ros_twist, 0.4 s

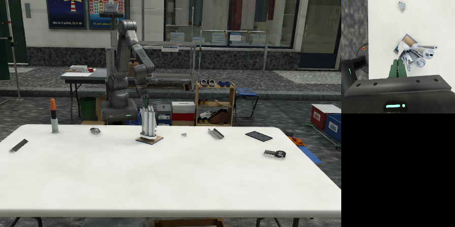R 500 126 963, -5 20 -98, 100 -5 -6, 2. Base. Camera 2321 -213 1518, -92 25 -31, 26 97 2

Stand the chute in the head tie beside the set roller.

twist: {linear: {x: 0.008, y: 0.002, z: -0.004}, angular: {x: 0.00, y: 0.00, z: 0.00}}
gripper: {position: 0.000}
cmd_vel: {linear: {x: 0.000, y: 0.000}, angular: {z: 0.000}}
